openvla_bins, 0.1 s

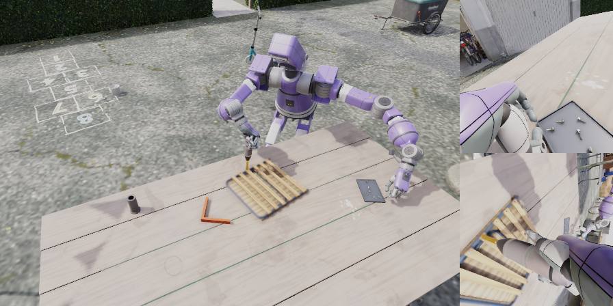R 93 -2 1371, -8 98 -18, 92 14 37, 0, tips 70 93 79, 21 38 85, 5 39 74, -12 43 47. L 739 194 1359, -30 69 66, 21 -62 75, 4, tips 18 -33 106, 18 -61 108, 7 -44 74, -10 -40 66. Base. Camera 1063, -1 -76 -64

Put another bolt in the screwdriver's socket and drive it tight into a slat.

128 128 128 128 128 128 0 128 128 128 128 128 128 128 128 128 128 128 128 128 128 128 128 128 128 11 128 128 128 128 128 128 128 128 128 128 128 128 128 128 128
